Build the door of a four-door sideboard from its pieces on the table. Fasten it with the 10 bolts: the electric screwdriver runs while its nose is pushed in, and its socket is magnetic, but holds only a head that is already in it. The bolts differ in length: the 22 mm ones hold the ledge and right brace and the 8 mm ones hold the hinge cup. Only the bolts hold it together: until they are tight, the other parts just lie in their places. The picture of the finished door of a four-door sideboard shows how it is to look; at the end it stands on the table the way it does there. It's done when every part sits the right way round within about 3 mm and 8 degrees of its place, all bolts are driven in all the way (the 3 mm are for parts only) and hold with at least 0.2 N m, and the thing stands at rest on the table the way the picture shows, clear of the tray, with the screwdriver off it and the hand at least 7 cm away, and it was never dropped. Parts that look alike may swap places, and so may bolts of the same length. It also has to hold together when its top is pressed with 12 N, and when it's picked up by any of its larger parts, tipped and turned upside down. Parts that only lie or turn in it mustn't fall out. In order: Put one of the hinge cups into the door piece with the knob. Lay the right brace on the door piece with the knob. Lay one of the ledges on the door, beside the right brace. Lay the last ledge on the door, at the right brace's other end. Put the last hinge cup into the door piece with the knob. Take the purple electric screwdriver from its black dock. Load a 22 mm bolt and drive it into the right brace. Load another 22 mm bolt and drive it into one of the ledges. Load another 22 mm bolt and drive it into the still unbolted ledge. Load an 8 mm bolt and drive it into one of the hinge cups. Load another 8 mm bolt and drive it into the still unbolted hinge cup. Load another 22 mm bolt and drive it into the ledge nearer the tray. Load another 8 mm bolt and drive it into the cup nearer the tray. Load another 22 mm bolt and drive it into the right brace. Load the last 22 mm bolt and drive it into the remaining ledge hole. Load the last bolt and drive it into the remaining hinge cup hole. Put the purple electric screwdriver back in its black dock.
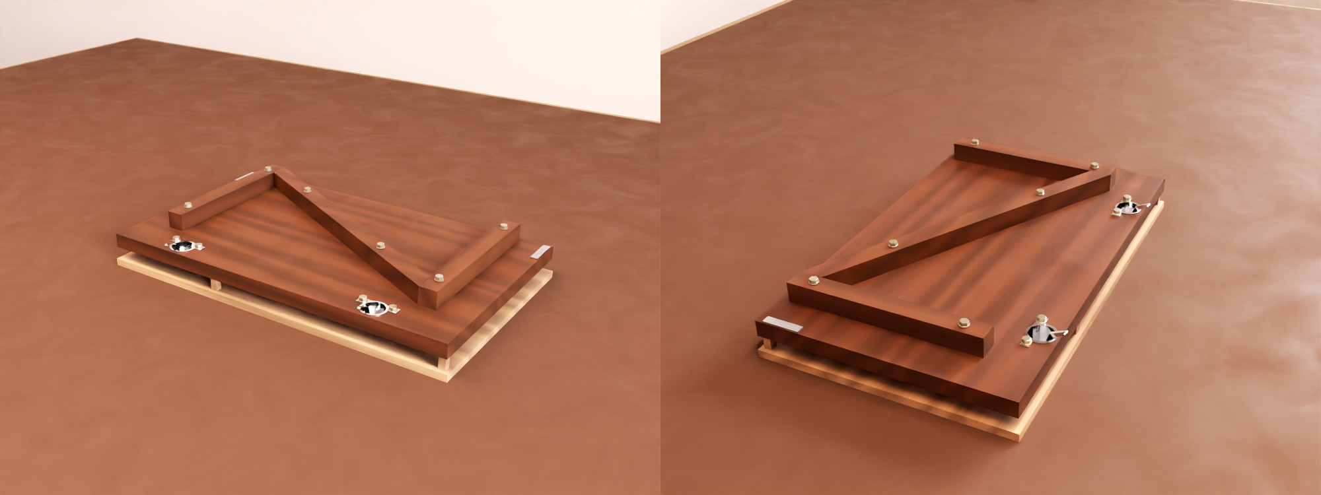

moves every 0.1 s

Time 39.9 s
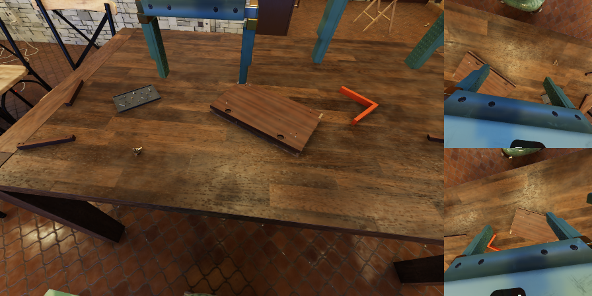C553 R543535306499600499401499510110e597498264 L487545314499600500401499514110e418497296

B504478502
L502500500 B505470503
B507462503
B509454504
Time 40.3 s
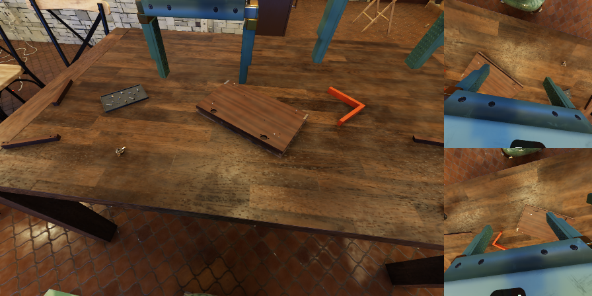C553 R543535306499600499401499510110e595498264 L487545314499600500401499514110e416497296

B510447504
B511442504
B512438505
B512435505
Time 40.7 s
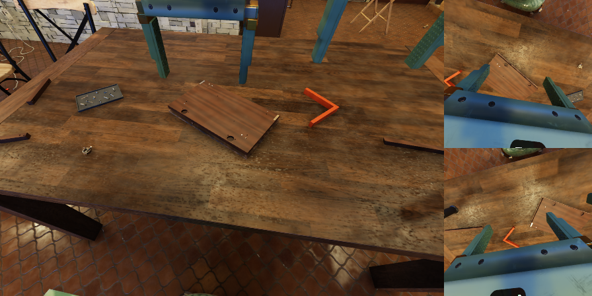C553 R543535306499600499401499510110e593498264 L487545314499600500401499514110e415497296

R500500500 B513432505
B513431506
B513431506
B513432505
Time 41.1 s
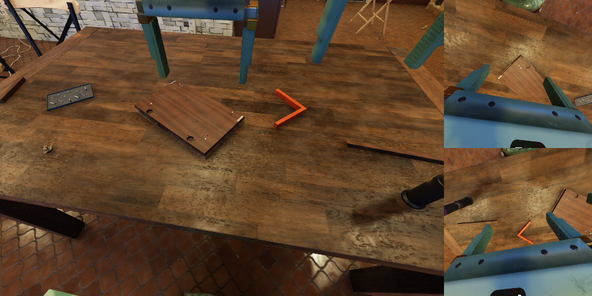C553 R543535306499600499401499510110e593498264 L487545314499600500401499514110e414497296

B512435505
B511438505
B511443504
B510448504
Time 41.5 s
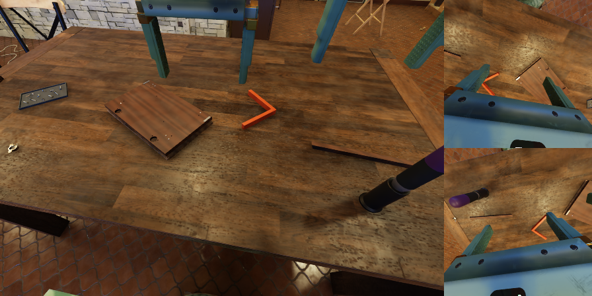C553 R543535306499600499401499510110e594498264 L487545314499600500401499514110e415497296

B509454504
B507462503
B506469502
B504477502
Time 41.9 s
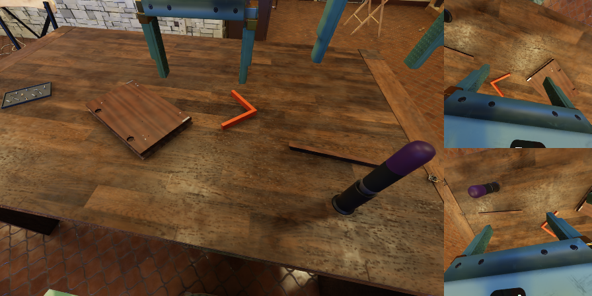C553 R543535306499600499401499510110e595498264 L487545314499600500401499514110e417497296

B502486501
hold
hold
hold
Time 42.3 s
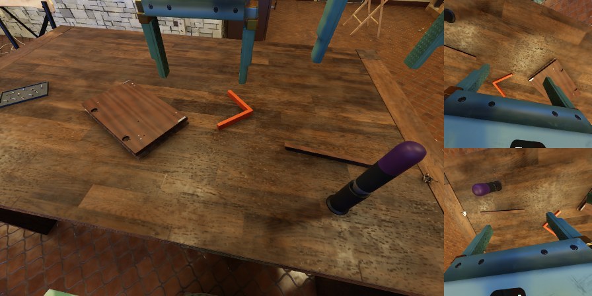C553 R543535306499600499401499510110e597498264 L487545314499600500401499514110e418497296

hold
hold
hold
hold
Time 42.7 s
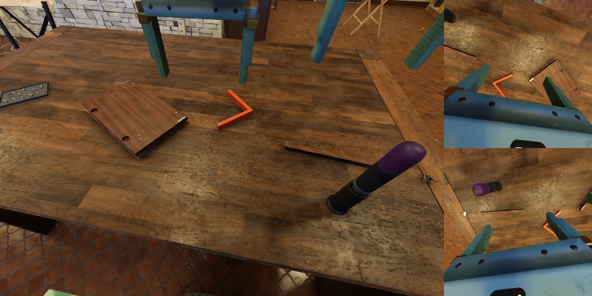C553 R543535306499600499401499510110e597498264 L487545314499600500401499514110e418497296

hold
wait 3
R500498499 L500498499
R500494498 L500494499e500492496
R499488498e498487495 L500488498e500484492
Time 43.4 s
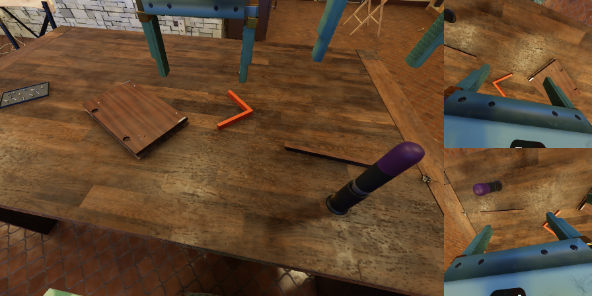C553 R543534307499600499401499510110e597498264 L487545314499600499401499514110e418497295

R499483497501500500500e496480492 L499483497501500500500e501479490
R500479498e495476491 L499479497e501476489
R500475499e494473491 L500475499e502472488
R500471499e493469491 L500471499e503469488
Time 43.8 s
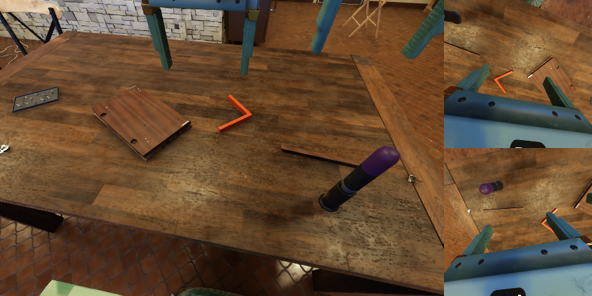C553 R544533311499600500401499510110e595497265 L488544319499600500401499514110e420495296

R500468498e493466490 L500468499e503467488
R500466499e492462490 L500465499e503464489
R500464500e493460491 L500464499e502462490
R499463499e494459493 L500464500e502460492
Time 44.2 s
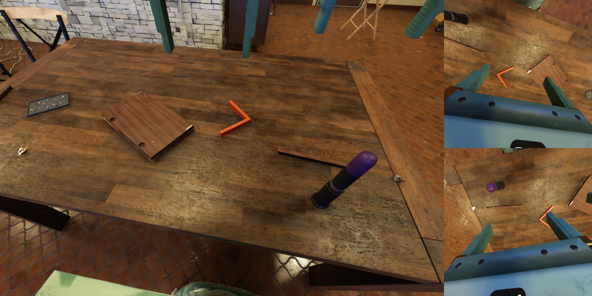C553 R545529316499600500401499510110e591493265 L488539324499600501401499513110e422492295

R499464499e495457495 L500463500e503457493
R500465500e497457496 L500463500e504455494
R500466501e500457498 L500465500e505453495
R500469501e501458501 L500468500e506452497
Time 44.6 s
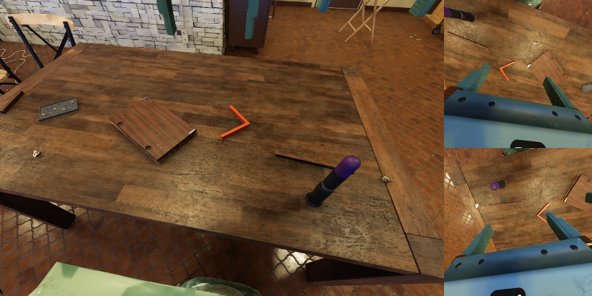C553 R545524321498600502401498511110e587488265 L489535329500600505401500514110e424491295

R500472501e501456502 L499471500e506452498
R501475501e497448498 L500474500e506453499
R501477500e498449498 L500479501e506457501
R501483501497498500500e499456502 L500484500e505462502
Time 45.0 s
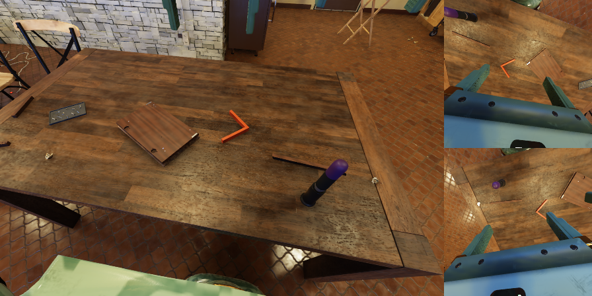C553 R546525325498600504401498513110e584485264 L490536333500600505401499514110e426492297

R502490503e502466506 L500489500e504468504
Re504476508 L500495501495500501500e502476505
R501498501e505484508 Le501484505
Re505489506 Le499490505
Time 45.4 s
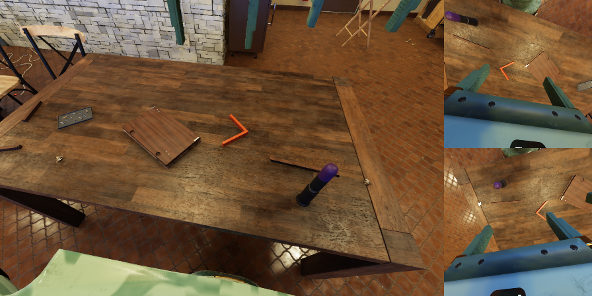C553 R547533329498600501401498511110e584488268 L491544337499600500401499514110e428495300

hold
hold
hold
hold
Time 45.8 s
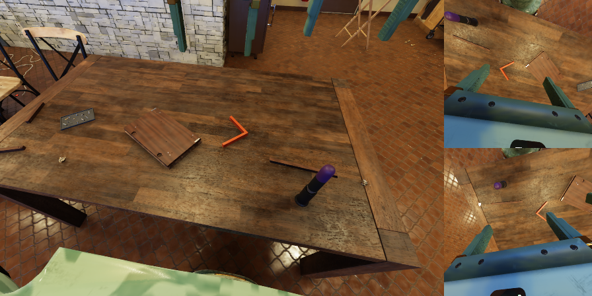C553 R547536330498600500401498511110e585489270 L491547338499600499401499514110e428496302

hold
hold
hold
hold
hold
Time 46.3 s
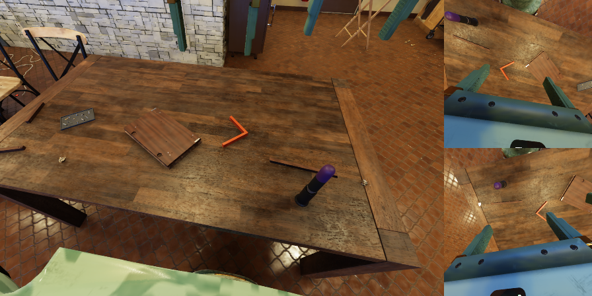C553 R547536330498600500401498511110e585489270 L491546338499600500401499514110e428496302

hold
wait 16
L501502500500501500500
L501507501499503500500e499509507
L502512502499506499500
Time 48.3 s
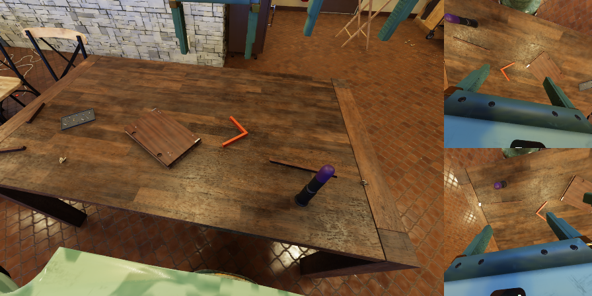C553 R547536330498600501401498511110e585489270 L491549338499600499401499517110e428498304

L502516503499507498500e497521512
L503520504498508497500e496528515
L503524506498509497500e495534516
L502527507499509496500e494538515
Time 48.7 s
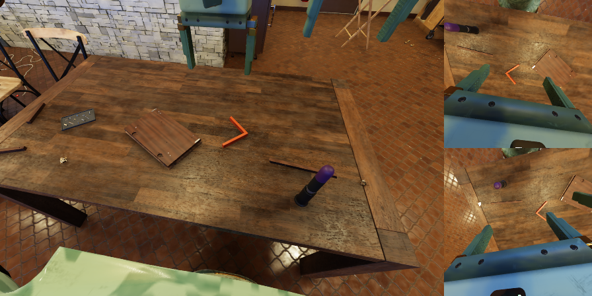C553 R547536330498600501401498511110e585489270 L493559341503600496404504529110e427509310

L501530507499509495500e492544514
L498531510500508494500e491548512
L495534512500507494500e489551509
L491538513500505494500e488555505
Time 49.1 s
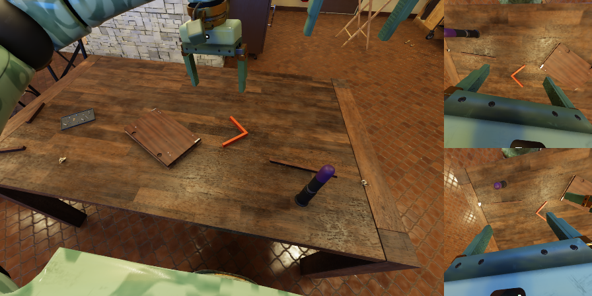C553 R547535330498600500401498511110e585488270 L492572345511599494409513540110e423529315

L487539515501502494500e487557500
L480540516502500494500e484557494
L473545514502498496500e483558490
L467546514502496498500e483555485
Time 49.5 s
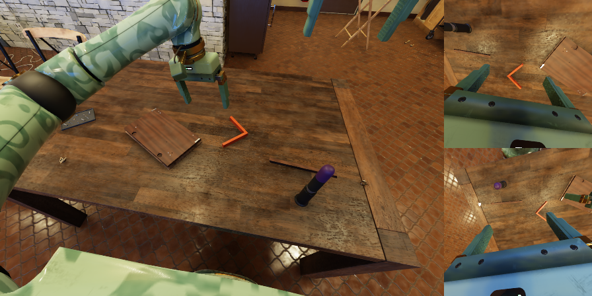C553 R547536330498600500401498511110e585489270 L483591352519598496410519540110e417554313

L461548513502494500500e483551480
L456548510502493502500e482547477
L451547505501492503500e482543474
L448545501501492505500e483538473
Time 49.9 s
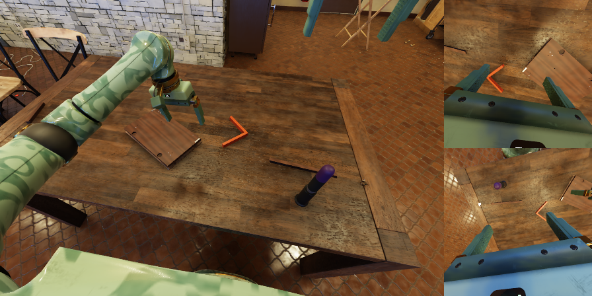C553 R547536330498600500401498511110e585489270 L463612356517599500406516530110e409575303

L447541498500492507500e484532472
L449538494500492507500e486527473
L452533492500493508500e486521475
L457527491499494508500e488517478
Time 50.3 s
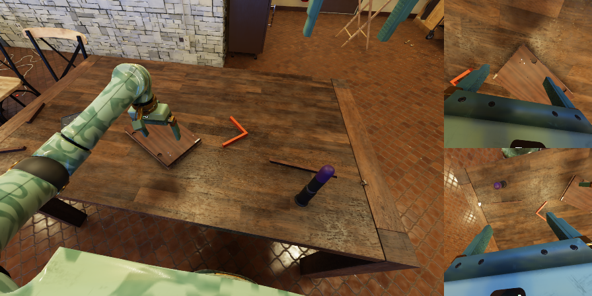C553 R547536330498600500401498511110e585489270 L440628353506600501402506519110e402587291

L464521490499495507500e491513482
L472515492499496505500
L481509494500497504500e495506490
L490505496
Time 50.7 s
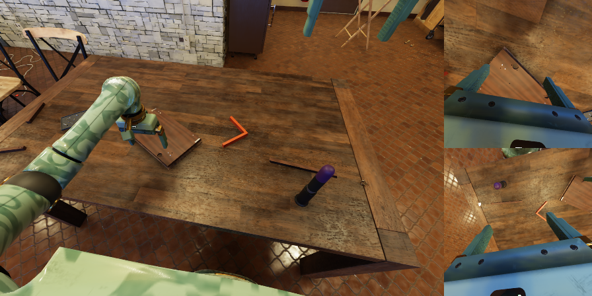C553 R547536330498600500401498511110e585489270 L429634350500600500401500514110e399591285

hold
L499499500
L500499500
hold
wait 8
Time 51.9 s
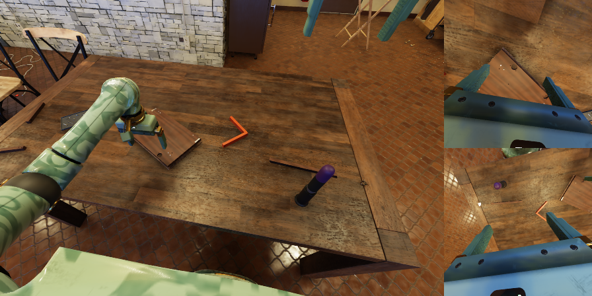C553 R547536330498600500401498511110e585489270 L429634350499600500401499514110e399592284

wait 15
R499500500
R497501501500499501500
R493503502501498503500
R489505503502497505500
